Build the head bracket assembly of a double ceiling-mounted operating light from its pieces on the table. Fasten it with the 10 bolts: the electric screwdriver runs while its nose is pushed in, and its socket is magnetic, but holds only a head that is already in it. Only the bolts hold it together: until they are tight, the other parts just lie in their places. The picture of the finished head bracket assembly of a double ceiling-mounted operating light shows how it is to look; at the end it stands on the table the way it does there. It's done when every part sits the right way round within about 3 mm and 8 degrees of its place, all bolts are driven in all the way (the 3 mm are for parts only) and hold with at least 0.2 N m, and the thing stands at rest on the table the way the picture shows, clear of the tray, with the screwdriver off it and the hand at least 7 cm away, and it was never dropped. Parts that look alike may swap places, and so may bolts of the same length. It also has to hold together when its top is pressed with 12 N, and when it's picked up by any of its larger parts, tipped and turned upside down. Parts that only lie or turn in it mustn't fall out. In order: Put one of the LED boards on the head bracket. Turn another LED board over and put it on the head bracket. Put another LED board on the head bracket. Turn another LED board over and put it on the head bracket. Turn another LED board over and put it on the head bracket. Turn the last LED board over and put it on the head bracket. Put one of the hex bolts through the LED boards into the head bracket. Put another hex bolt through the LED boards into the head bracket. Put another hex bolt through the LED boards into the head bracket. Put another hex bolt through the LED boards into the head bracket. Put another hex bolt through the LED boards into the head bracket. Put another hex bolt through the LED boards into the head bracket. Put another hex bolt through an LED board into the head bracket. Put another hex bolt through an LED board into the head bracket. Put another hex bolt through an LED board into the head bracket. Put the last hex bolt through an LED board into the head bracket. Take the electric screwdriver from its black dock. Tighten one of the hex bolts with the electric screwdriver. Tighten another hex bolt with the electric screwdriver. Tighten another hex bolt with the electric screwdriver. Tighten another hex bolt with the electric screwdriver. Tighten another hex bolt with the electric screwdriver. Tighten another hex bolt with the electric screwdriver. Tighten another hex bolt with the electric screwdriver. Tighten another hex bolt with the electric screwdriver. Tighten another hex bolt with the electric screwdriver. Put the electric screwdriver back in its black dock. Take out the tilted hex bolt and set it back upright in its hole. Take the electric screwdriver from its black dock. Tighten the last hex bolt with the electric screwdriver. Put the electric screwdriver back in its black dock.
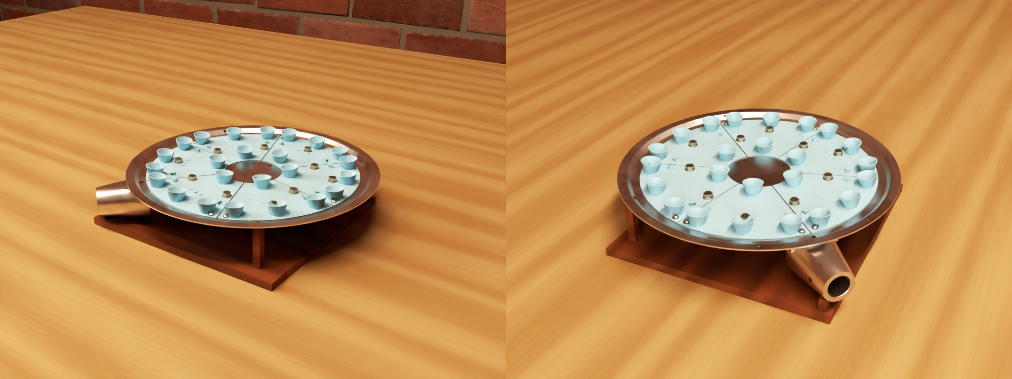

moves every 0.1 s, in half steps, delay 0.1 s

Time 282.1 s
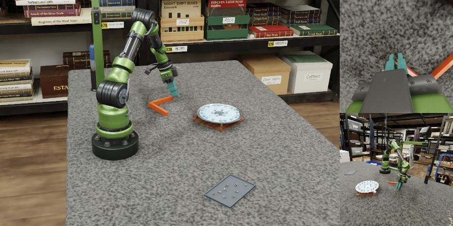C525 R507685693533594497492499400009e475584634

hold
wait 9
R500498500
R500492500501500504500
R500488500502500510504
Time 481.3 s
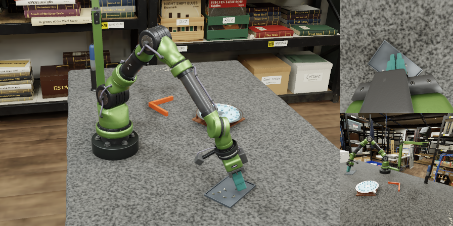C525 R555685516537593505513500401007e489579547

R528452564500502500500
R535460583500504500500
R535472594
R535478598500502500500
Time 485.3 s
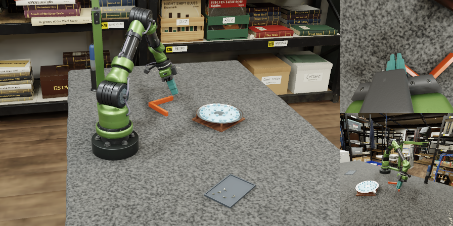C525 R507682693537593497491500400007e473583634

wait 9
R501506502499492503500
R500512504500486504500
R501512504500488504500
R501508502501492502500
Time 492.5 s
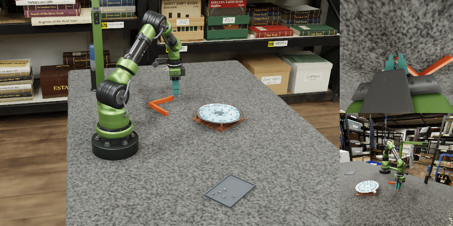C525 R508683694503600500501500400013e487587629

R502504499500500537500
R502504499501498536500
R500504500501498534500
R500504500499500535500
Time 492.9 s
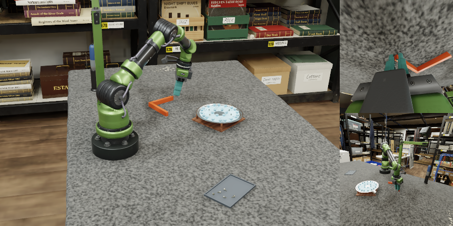C525 R508684694475597500501500400013e497594628

R500504500500500537500
R500504500500500537500
R500504500500500537500
R500504500499500535500
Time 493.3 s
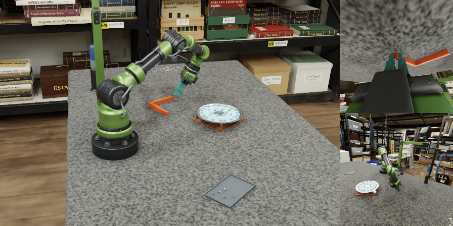C525 R508684694450587499502500400013e504606629

R500506500499500535500
R498506501501498534500
R497506499500498532500
R496506500499500524500
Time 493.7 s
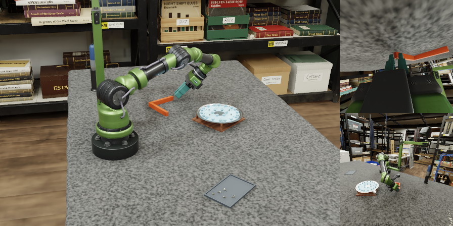C525 R508685694429571499502500400013e508621632

R494508500499500513500
R494510500
R491510499
hold
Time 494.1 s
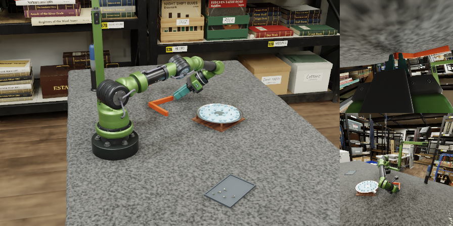C525 R507687694421562498503500400013e508630634

hold
hold
hold
Re491492510
hold
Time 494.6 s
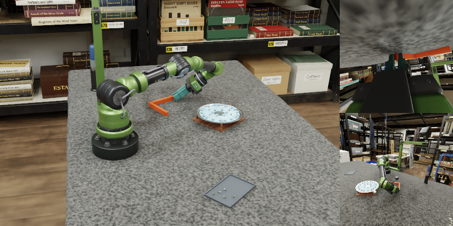C525 R506688694421562498503500400013e508629634

hold
hold
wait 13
R500502500
R498502501
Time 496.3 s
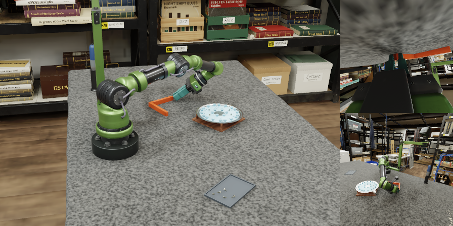C525 R506688694421562498503500400013e507628635

hold
hold
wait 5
R500500500500500500496
hold
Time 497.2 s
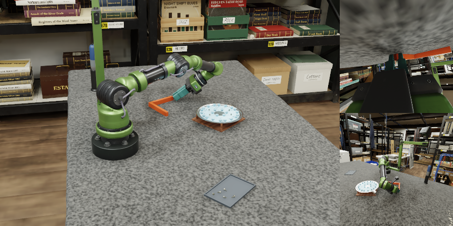C525 R506688694421562498503500400013e507629635

hold
R500500500500500500497
hold
hold
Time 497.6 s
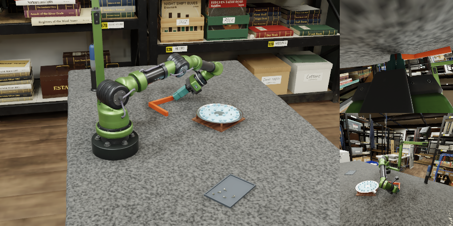C525 R506688694421562498503500400006e507629635

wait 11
R500492500
R501478497
R513460489501496491500
R527448481501490480500
R541450469503484469500
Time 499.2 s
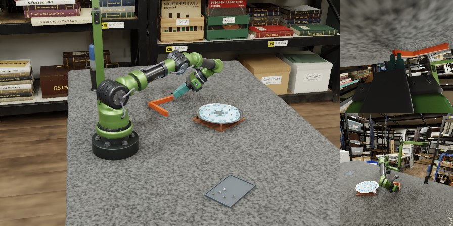C525 R507683693423564497504500400006e507624634

R553458460504480462500
R560468455506478457500
R560476455506478457500
R560480455508478456500
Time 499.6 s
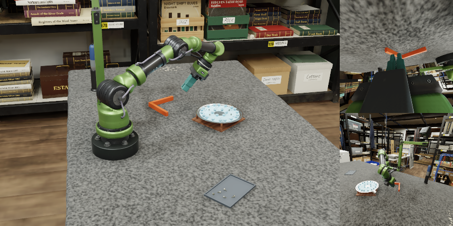C525 R518674685444582491518501402006e505607629

R558484456511476457500
R555486454513476456500
R554488453515478457500
R554490453518478458500
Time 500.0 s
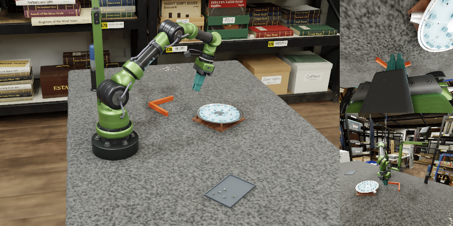C525 R531671675476597491535500406006e500591621

R555492450519476460500
R555496450521476460500
R554502451521478461500
R551514454522480463500
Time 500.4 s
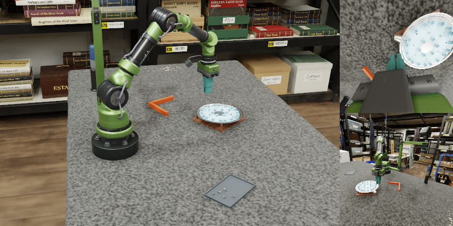C525 R543669664506600504550500414006e494577608

R546526458523480465500
R531532470518484476500
R516534485510492487500
R505524496504496494500
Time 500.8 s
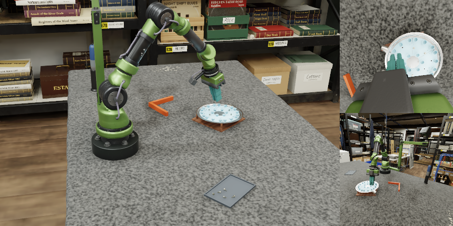C525 R552674655528594522562500421006e492573599

R502510499
hold
hold
hold
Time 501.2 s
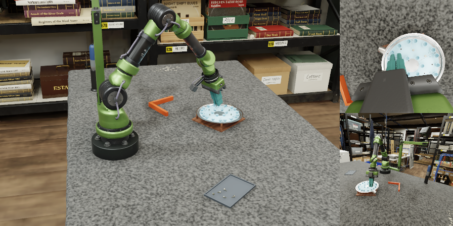C525 R553677654530592524563500423006e493574599

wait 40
R500502500
R500506500497496499500
R500510500497492499500
R500508500499492498500
hold
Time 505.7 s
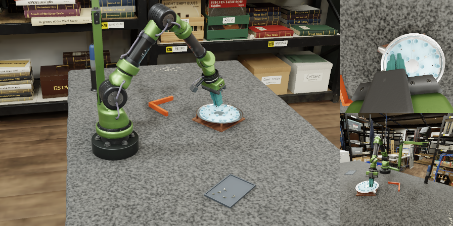C525 R553678654530593524566498424006e493574599

R498502501
hold
hold
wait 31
R502500499498500501500
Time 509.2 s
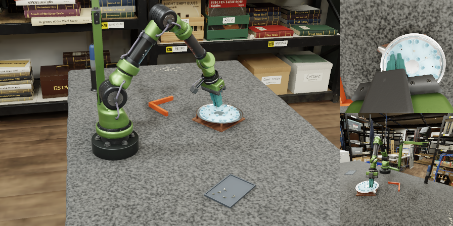C525 R552679654530592524567498426006e494574599

R502502499497500503500
R500502500496500506500
hold
hold
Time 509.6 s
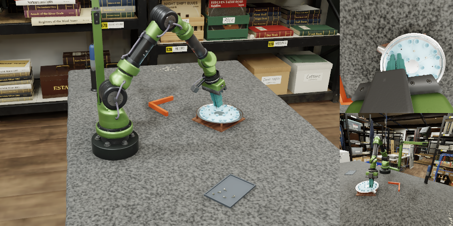C525 R553679654527594522567498426006e495575599

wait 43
R500504500
R500506500
R500506500
R500504500
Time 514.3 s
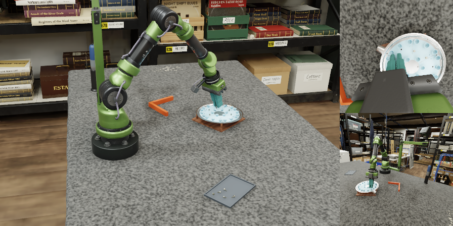C525 R553680654527594522567498426006e495575599

R500504500
R500504500
hold
R500502500
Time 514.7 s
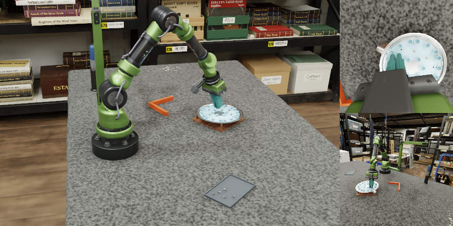C525 R553681654527594522567498426006e495576600

hold
hold
hold
hold
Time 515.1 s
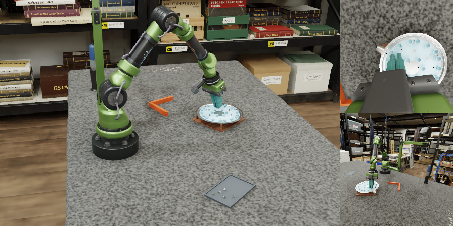C525 R553681654527594522567498426006e495576600

Re494498511
hold
hold
hold
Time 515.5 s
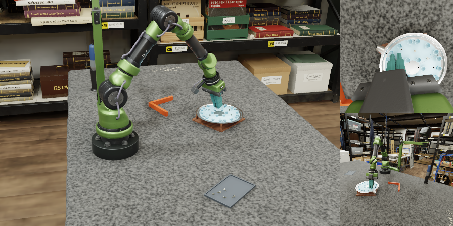C525 R553681654527594522567498426006e495576601

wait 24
R500502500500500500506
hold
hold
hold
hold
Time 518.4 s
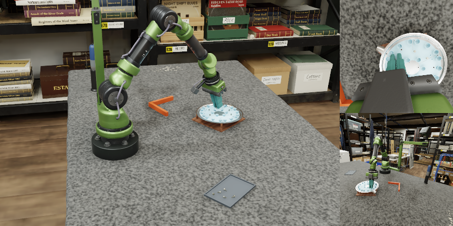C525 R553681654527594522567498426006e495576601

hold
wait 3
R500498500
hold
hold
